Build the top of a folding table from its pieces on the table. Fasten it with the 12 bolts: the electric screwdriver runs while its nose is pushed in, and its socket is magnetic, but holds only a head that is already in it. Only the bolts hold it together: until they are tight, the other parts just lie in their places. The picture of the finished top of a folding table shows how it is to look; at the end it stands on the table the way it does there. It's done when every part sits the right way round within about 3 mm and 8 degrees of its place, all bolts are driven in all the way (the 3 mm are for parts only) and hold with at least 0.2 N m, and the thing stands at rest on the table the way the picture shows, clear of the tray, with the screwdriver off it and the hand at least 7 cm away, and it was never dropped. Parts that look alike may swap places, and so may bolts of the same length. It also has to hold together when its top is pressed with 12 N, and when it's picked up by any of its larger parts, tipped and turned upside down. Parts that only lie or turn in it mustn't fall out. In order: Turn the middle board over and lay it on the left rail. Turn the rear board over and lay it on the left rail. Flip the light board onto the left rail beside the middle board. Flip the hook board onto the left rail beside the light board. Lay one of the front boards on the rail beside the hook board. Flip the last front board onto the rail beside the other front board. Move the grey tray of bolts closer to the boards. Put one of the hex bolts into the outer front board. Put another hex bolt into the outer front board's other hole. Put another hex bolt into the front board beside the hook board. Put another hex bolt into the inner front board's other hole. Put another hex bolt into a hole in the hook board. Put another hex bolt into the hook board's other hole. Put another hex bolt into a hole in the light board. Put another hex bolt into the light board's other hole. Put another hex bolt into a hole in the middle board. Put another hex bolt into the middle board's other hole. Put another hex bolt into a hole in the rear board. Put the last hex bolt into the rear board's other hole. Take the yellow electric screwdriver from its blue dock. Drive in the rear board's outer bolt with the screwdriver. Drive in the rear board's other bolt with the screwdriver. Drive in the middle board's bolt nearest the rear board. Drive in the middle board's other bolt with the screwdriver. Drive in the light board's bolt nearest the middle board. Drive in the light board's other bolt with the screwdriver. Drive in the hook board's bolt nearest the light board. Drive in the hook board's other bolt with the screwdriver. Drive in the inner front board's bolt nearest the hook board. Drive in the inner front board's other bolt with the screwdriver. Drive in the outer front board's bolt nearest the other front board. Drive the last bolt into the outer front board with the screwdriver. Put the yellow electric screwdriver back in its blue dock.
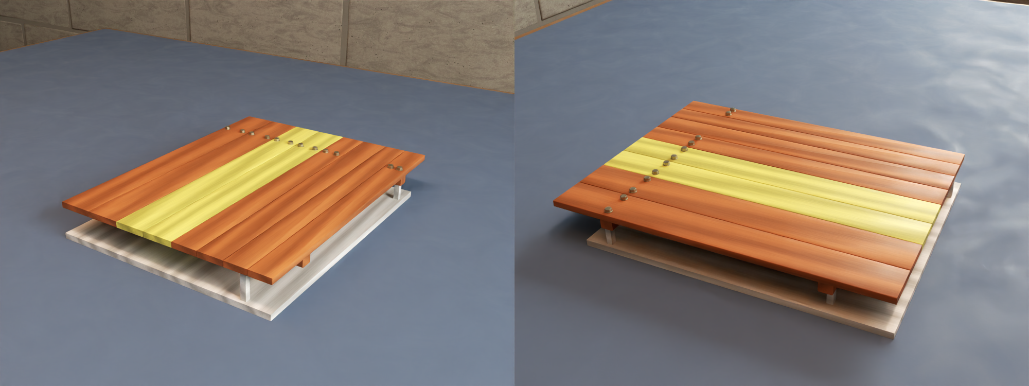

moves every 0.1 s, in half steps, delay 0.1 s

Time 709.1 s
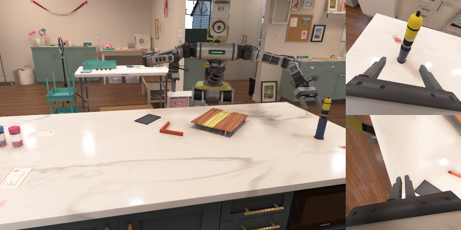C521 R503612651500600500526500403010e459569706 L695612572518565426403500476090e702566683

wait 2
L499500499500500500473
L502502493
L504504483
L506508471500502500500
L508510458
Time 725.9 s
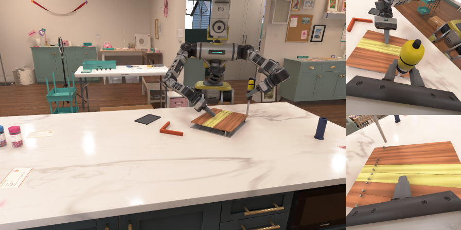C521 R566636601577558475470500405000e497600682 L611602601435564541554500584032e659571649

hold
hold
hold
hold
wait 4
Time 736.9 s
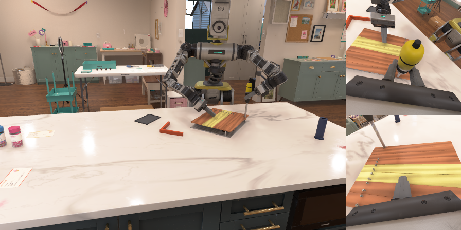C521 R566636601577558475470500405000e497600682 L610607604434563541553501585032e663575652

hold
hold
hold
hold
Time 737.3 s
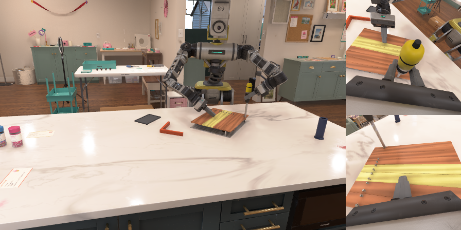C521 R566636601577558475470500405000e497600682 L610607604434563541553501585032e663575652

hold
L499510501
hold
hold
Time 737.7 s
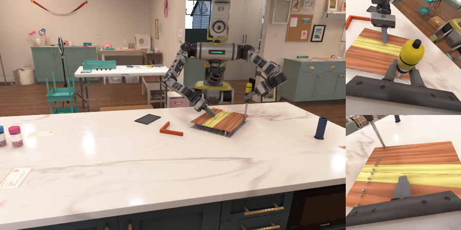C521 R566636601577558475470500405000e497600682 L610607604434564541553501585032e663576652

hold
hold
hold
hold
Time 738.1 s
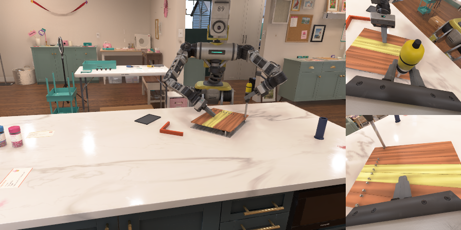C521 R566636601577558475470500405000e497600682 L610607604435564541553501585032e663575652

hold
hold
hold
hold
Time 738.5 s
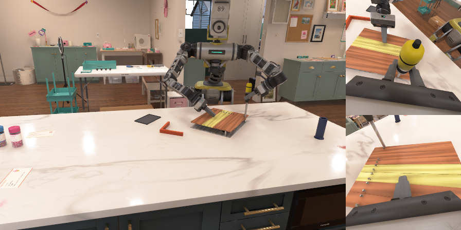C521 R566636601577558475470500405000e497600682 L610607604435564541553501585032e663575652

hold
hold
hold
hold
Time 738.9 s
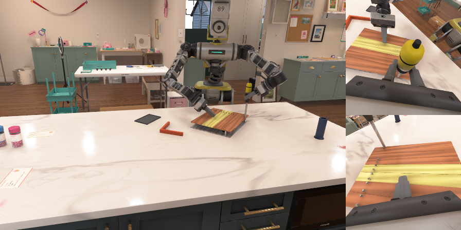C521 R566636601577558475470500405000e497600682 L610607604435564541553501585032e663575652

hold
L499502501
L499494501
L500484500
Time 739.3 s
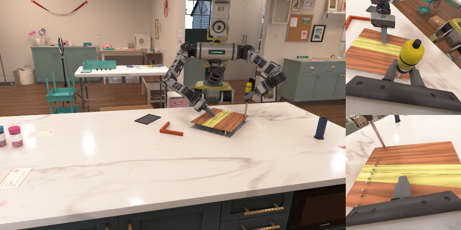C521 R566636601577558475470500405000e497600682 L610606604435564541553501585032e663575652

L500476500
L500472497
L499486493
L495496486
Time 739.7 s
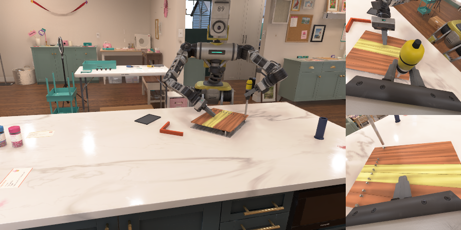C521 R566636601577558475470500405000e497600682 L610603604435564541553501585032e664574651

L495498486499500499500
hold
L500498497
hold
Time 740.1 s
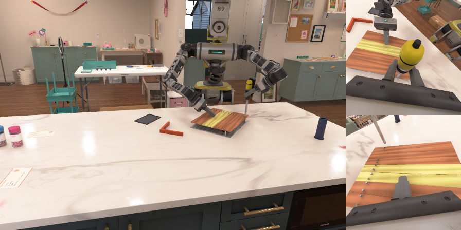C521 R566636601577558475470500405000e497600682 L609602602435565540553501585032e661572650

hold
hold
hold
L500500500
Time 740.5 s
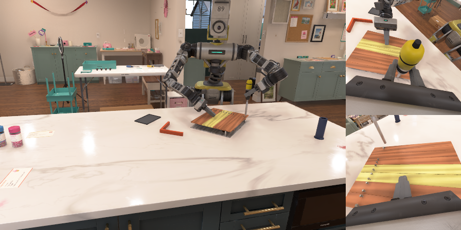C521 R566636601577558475470500405000e497600682 L609602602435565540553501585032e661572650

hold
hold
hold
hold
hold
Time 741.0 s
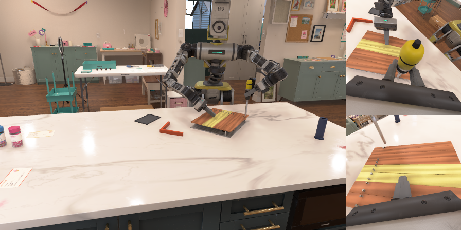C521 R566636601577558475470500405000e497600682 L609602602435565540553501585032e661572650

hold
hold
hold
hold
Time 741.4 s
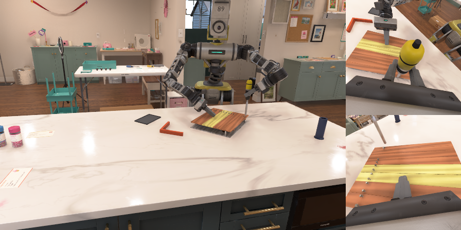C521 R566636601577558475470500405000e497600682 L609603602435565540553501585032e661572650

hold
hold
L499500501
L497502508
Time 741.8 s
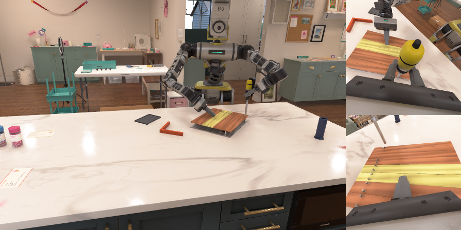C521 R566636601577558475470500405000e497600682 L609603602435565540553501585032e661572650

L495504515
L498504518
L498504515
L500506508
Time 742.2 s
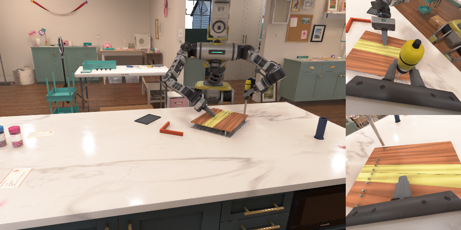C521 R566636601577558475470500405000e497600682 L608603605435565540553501585032e664574652

L499506501
L499508499
hold
L499508501
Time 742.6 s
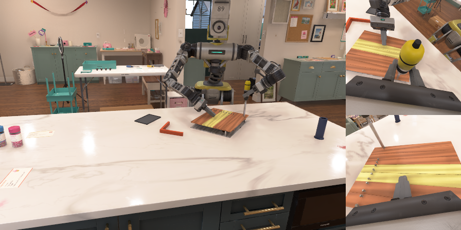C521 R566636601577558475470500405000e497600682 L608604606435564540553501585032e665575652

L499510501
L500510500
L499514499
L499516499
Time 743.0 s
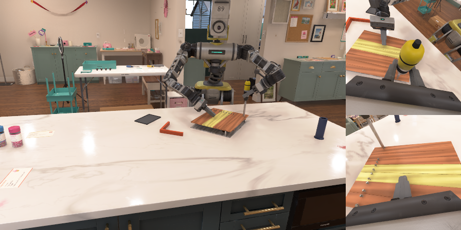C521 R566636601577558475470500405000e497600682 L608605606435564540553501585032e665576652

L499516499
hold
L501514499
L503514497499500499500
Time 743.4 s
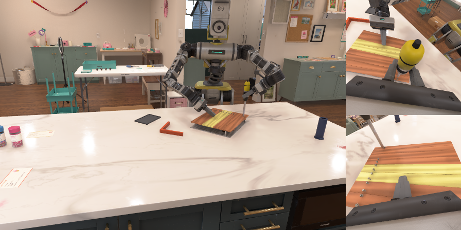C521 R566636601577558475470500405000e497600682 L608606606435564541553500585032e664576652

L501514499
hold
hold
hold
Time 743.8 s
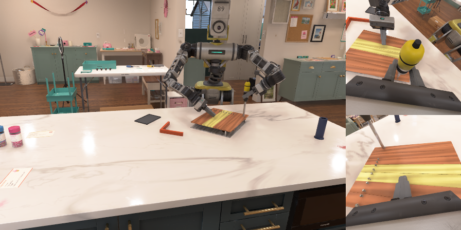C521 R566636601577558475470500405000e497600682 L608606606435564541554501584032e664576652

hold
L501512499
L500514497
hold
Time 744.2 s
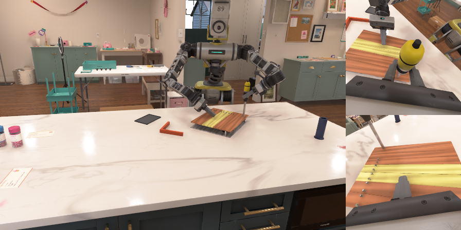C521 R566636601577558475470500405000e497600682 L608607606435564541554500584032e664576652

L499512499
hold
hold
L500512500
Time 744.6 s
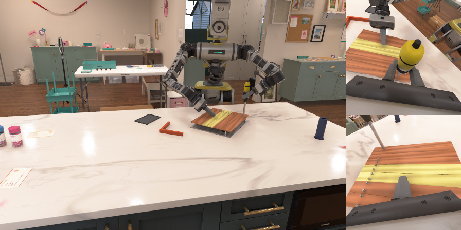C521 R566636601577558475470500405000e497600682 L607607606435564541554500584032e663576652

hold
hold
hold
L500512497
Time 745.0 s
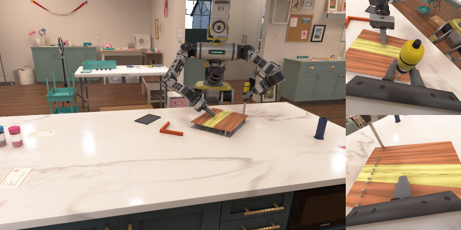C521 R566636601577558475470500405000e497600682 L607607606435564541554500584032e664576652

hold
L499512499
L500514500
hold
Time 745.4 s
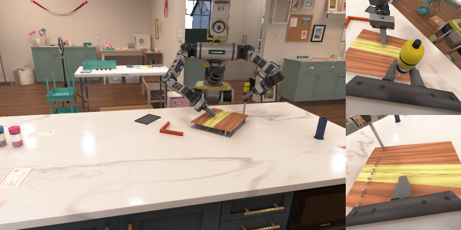C521 R566636601577558475470500405000e497600682 L607607606435564541554500584032e664576652

L500514500
hold
hold
hold
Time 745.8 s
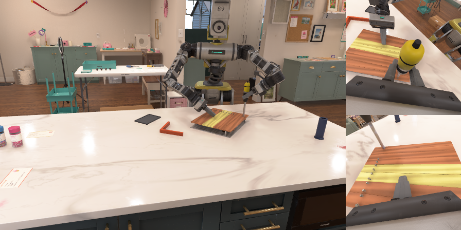C521 R566636601577558475470500405000e497600682 L607607606435564541554500584032e664576652

hold
hold
hold
hold
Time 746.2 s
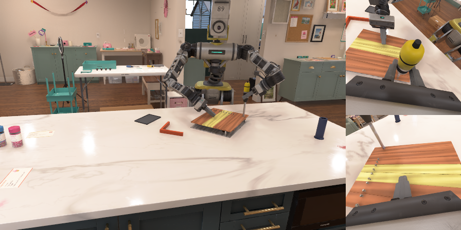C521 R566636601577558475470500405000e497600682 L607607606435564541554500584032e664576652

hold
hold
hold
L500512500
